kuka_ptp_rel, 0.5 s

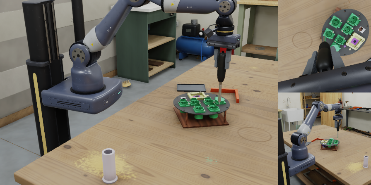R joints -2 50 41 0 89 -74, 659 18 259, 0 0 -100, -97 26 0, 31. Torso joints 467. Base. Camera 859 -1240 652, -37 85 -38, 92 39 -2

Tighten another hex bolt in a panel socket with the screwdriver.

PTP_REL {A1 0.06, A2 0.36, A3 0.55, A4 0.00, A5 -0.92, A6 -0.06}
GRIP(0.0)
